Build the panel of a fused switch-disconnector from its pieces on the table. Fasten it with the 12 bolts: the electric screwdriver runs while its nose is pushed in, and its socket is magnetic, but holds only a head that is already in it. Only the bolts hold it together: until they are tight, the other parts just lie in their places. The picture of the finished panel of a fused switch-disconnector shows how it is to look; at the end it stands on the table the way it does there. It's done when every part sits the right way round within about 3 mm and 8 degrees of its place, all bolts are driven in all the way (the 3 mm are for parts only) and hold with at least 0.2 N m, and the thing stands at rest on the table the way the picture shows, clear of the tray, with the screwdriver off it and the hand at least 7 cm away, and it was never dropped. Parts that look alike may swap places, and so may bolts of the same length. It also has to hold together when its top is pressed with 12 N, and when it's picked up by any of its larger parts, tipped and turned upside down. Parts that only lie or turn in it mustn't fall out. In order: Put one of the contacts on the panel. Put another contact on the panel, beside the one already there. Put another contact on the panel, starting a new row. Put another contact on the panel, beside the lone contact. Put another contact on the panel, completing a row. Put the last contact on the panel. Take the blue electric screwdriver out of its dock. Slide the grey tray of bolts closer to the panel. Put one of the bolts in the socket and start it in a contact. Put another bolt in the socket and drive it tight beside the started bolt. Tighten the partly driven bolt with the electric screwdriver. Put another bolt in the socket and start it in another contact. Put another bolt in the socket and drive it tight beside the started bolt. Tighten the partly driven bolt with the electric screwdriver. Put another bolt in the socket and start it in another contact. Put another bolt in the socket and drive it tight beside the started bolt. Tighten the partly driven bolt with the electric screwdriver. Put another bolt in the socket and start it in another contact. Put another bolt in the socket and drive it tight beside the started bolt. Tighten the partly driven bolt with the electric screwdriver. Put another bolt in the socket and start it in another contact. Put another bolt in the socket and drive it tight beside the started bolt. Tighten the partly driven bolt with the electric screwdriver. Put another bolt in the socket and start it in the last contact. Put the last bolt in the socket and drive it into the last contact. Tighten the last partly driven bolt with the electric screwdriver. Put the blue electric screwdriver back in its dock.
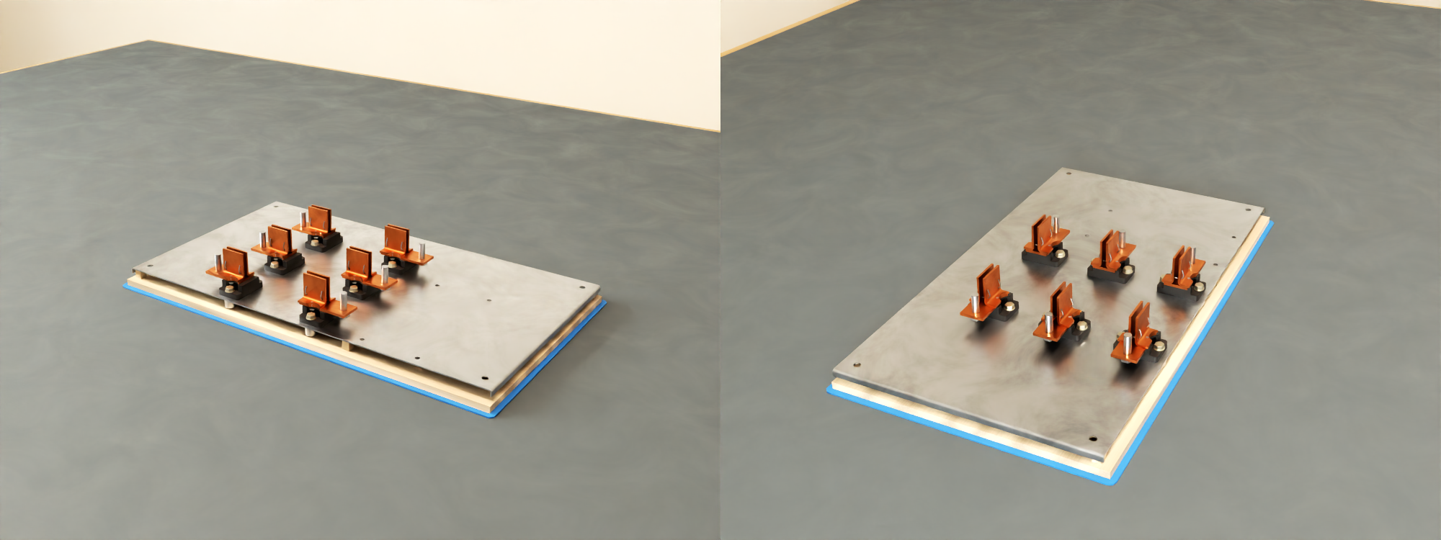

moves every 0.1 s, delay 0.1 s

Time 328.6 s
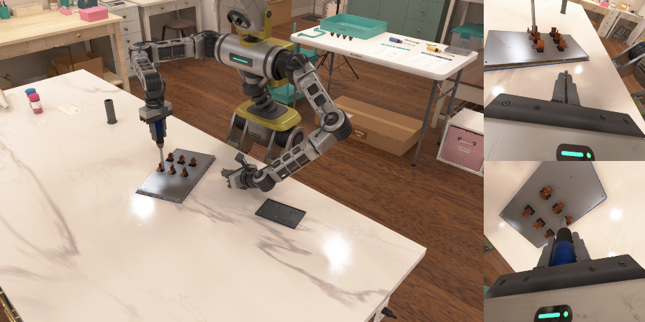C533 R425691583500600500429500429031e401636652 L484717564436534569573500568001e575655540

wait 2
R500500500
R500501500
R500502500
R500503500
hold
R500503500
hold
R500503499
hold
R500504500
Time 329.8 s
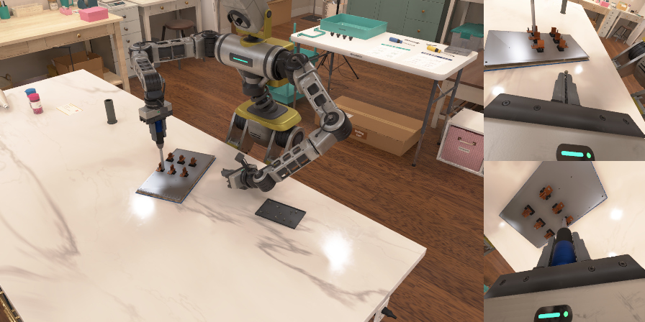C533 R425692583500600500429500429031e401636651 L484717564436534569573500568001e575655540

hold
hold
hold
R501504500
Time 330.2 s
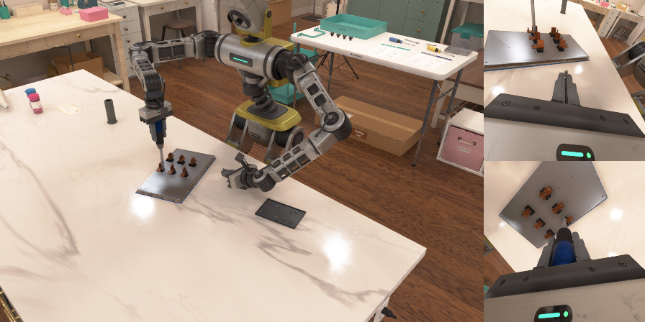C533 R425692583500600500429500429031e401636652 L484717564436534569573500568001e575655540

hold
hold
hold
hold
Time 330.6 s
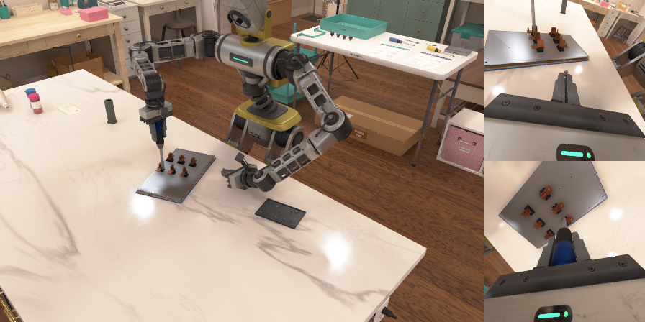C533 R425692583500600500429500430031e401636651 L484717564436534569573500568001e575655540

R500503500
R501502500
R501501500
R501500500
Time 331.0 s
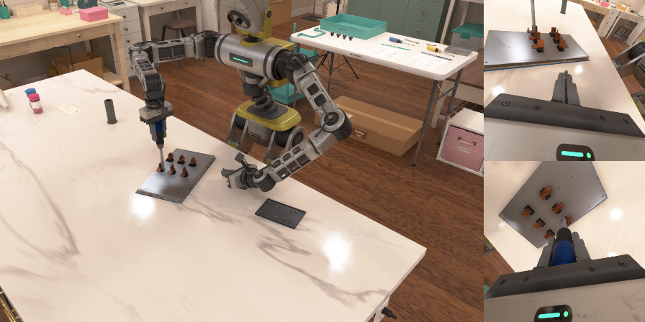C533 R425692583500600500429500430031e401636651 L484717564436534569573500568001e575655540

R501500500
hold
hold
R500500500
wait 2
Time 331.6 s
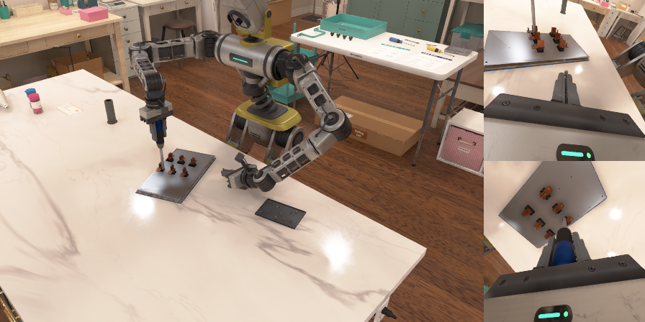C533 R425692583500600500429499429031e401636651 L484717564436534569573500568001e575655540

hold
hold
hold
L500500501
hold
L500500500
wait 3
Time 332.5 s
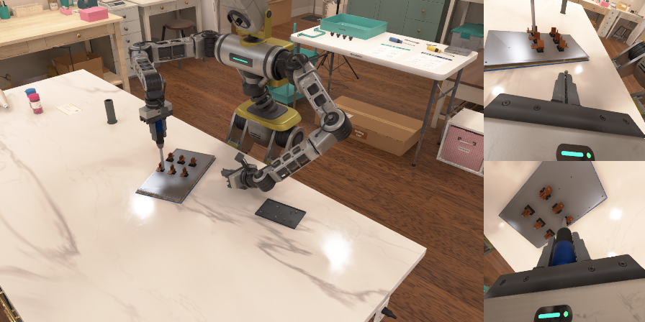C533 R425692583500600500429500429031e401636652 L484717565436534569573500568001e575655540

hold
hold
hold
hold
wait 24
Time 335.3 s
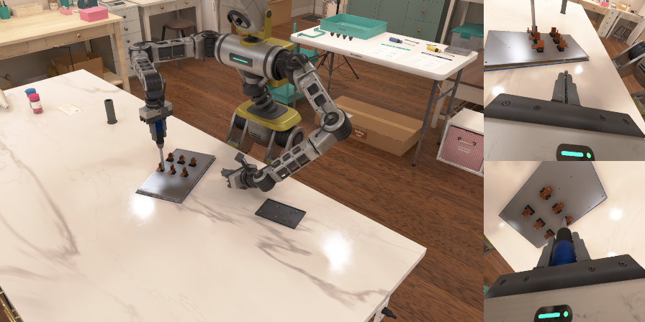C533 R425692583500600500429500429031e401636652 L484717565436534569573500568001e575655540

hold
hold
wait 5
R501498500
R500494501
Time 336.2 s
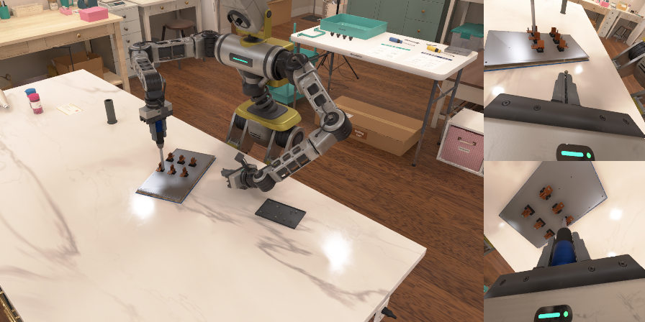C533 R425692583500600500429500429031e401636652 L484717565436534569573500568001e575655540

R501486501
R502475500500499499500
R510470495500491500500
R522467489500480500500
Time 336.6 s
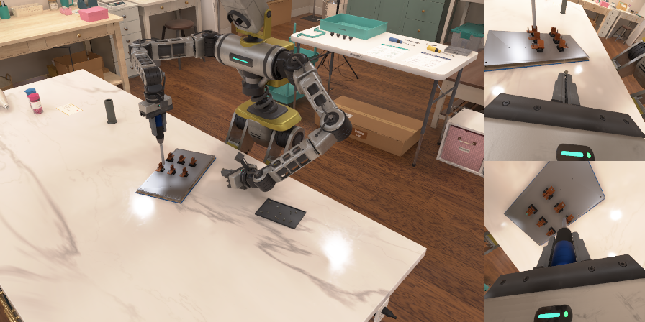C533 R426685583501600499431500428031e401634652 L484717565436534569573500568001e575655540

R533470485500471500500
R539476484500466500500e517484474
R541482485500463500500 Le500500499
R542484485500463500500
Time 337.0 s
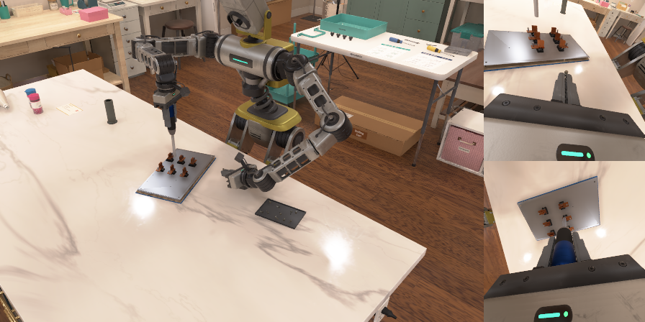C533 R440673577501600500468500405031e406627643 L484718565436534569573500568001e575656540

R542487485499463500500
R542493486499463500500
R541497486500463500500
R540499485500463500500
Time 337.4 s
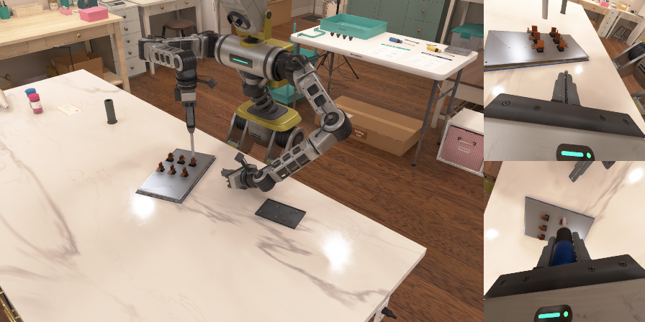C533 R458669571500600500524500403031e416624631 L484717565436534569573500568001e575655540

R541502484500463499500
R541505483500463499500
R537509485500466500500
R531513489499473500500
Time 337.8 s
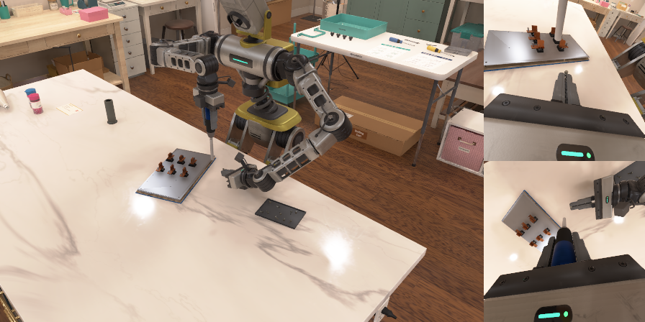C533 R476671565501600501571500429031e428625621 L484717565436534569573500568001e575655540

R521514493499482500500
R509513496500492500500
R501509499500498500500
hold
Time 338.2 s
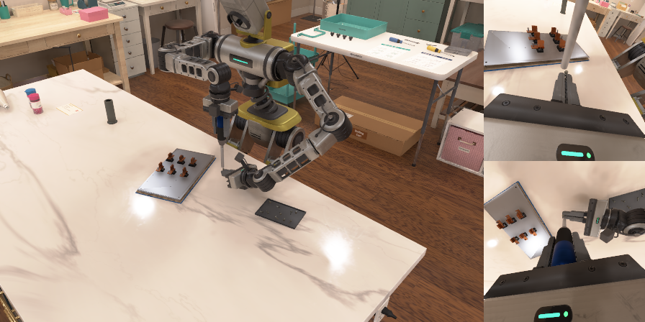C533 R483677562500600501585500447031e436628616 L484717565436534569573500568001e575655540

hold
hold
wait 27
R501500503
R502501506
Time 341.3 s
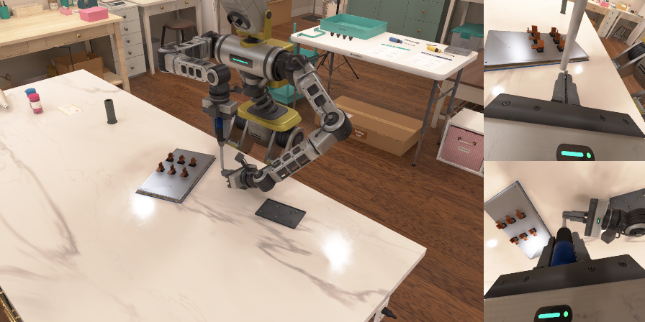C533 R483677562500600501585500447031e435628616 L484717565436534569573500568001e575655540

R501502506
R501501504
R501501502
R501502501
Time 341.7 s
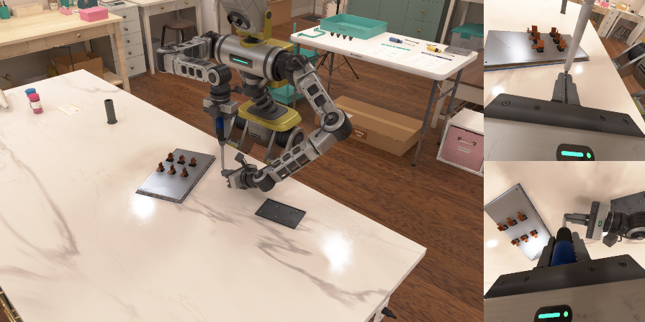C533 R484678564500600501585500447031e434629617 L484717565436534569573500568001e575655540

R500502501
R500502500
R500501499
R501501498
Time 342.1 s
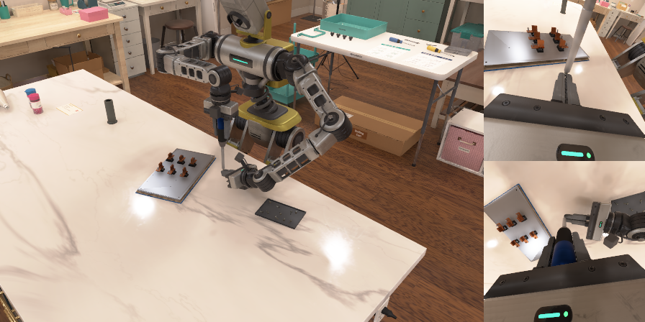C533 R484679565500600501585500447031e434629617 L484718565436534569573500568001e575655540

R501501498 L500499500
R502500498
R501500499 L500499501498500498500
R500500500499501499500 L500499501495500496500
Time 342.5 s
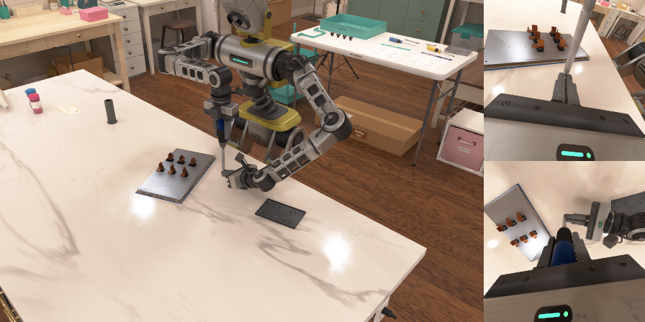C533 R484679564500600501585501447031e435629616 L484718564436534569573500568001e575655540

R500500500499518499500 L500499500494500495500
R500500500499539499500 L501499499494500494500
R501500500499551500500 L500499499496500496500
R500500501499553500500
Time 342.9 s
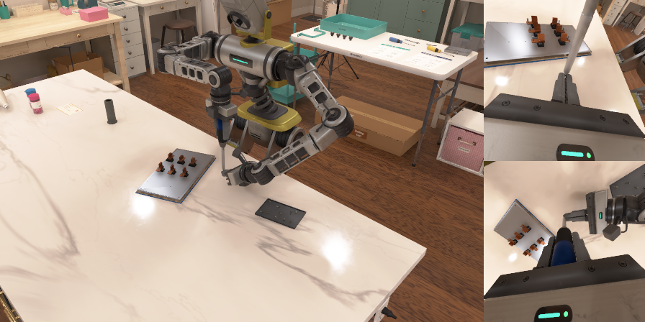C533 R484679564500600501559501419031e435629616 L484717564439546565573500568001e576652539

R501500501499554499500
R501499501499554499500
R501499501500554499500
R501499501500554499500
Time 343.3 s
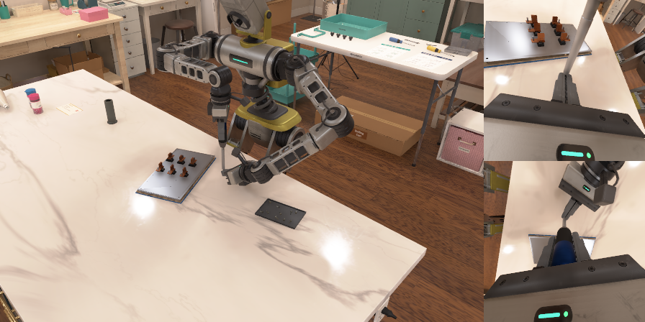C533 R484680565500600500484500401031e434628617 L484717564440546565573500568001e576651539

R501499501500555499500 L500501500
R501500500500553499500
R501500500500532499500
R500500499500506500500
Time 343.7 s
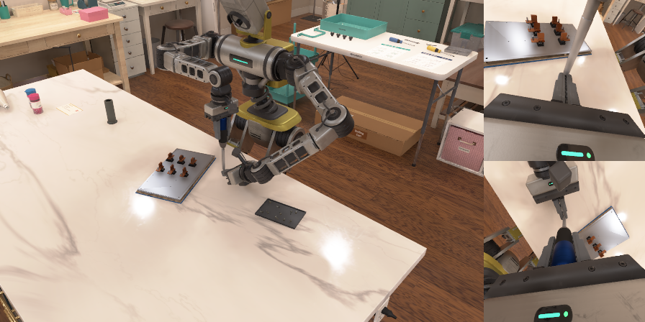C533 R484680565500600499420500440031e434627617 L484718564440546565573500568001e576651539

R500500500500492500500
R500500500500489499500
R500500500499490499500
R500500500500493500500
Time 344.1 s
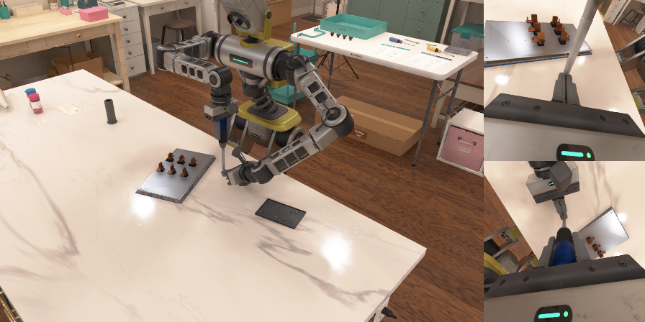C533 R484680565500600499426500433031e434627617 L484718564440546565573500568001e576651539

hold
hold
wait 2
L500499500
hold
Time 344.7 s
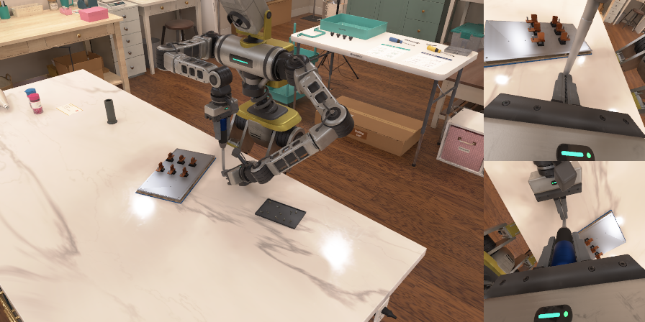C533 R484680565500600499429500430031e434627617 L484718564440546565573500568001e576651539

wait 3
L500500500500500500514
L500500500500500500509
hold
hold
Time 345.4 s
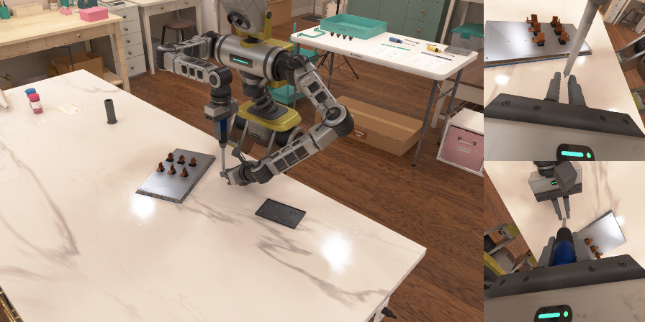C533 R484680565500600499429500430031e434627617 L484718564440546565573500568010e576651539

hold
hold
hold
hold
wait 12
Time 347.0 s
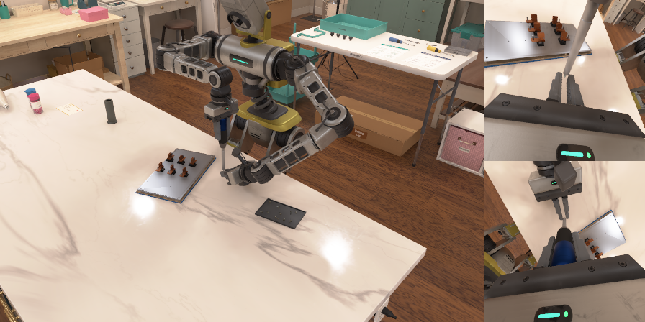C533 R484680565500600499429500430031e434627617 L484718564440546565573500568010e576651539

hold
hold
hold
hold
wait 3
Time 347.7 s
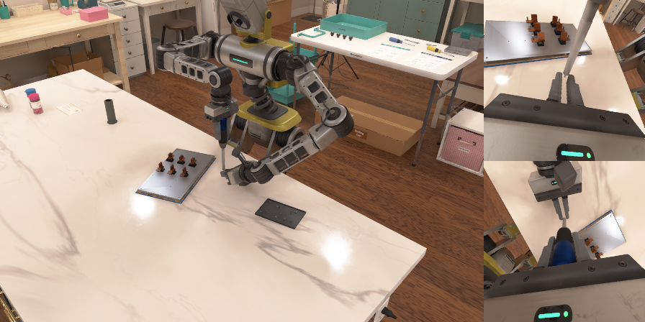C533 R484680565500600499429500430031e434627617 L484718564440546565573500568010e576651539

hold
hold
hold
hold
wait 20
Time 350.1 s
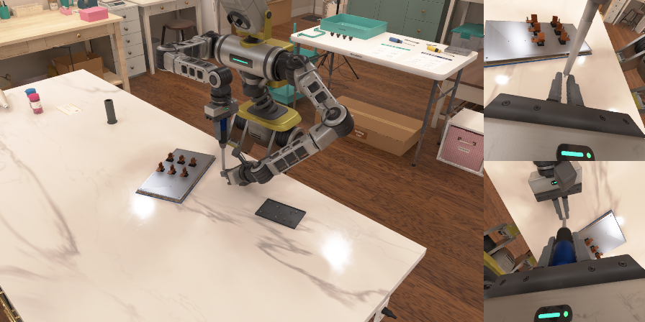C533 R484680565500600499429500430031e434627617 L484718564440546565573500568010e576651539

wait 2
R500495500 L503499497
R500490500 L508498492
R492488503 L516499483493503501500
R479490507 L525502475483508502503
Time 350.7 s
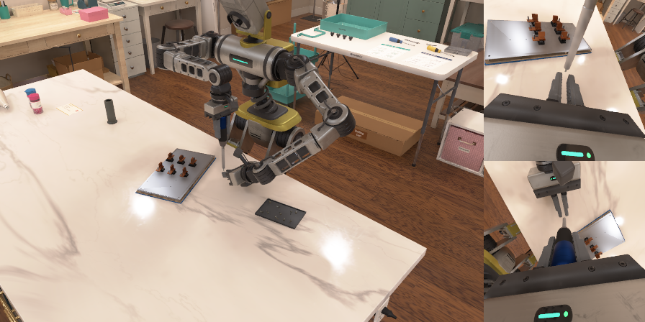C533 R484678565500600499429500430031e434626617 L487717562440547565574501568010e577651539

R466494512 L531504470474513502500
R458499515 L533505468469516502495
R455503515 L534507466466517503500
R454503514 L535508465465519503500
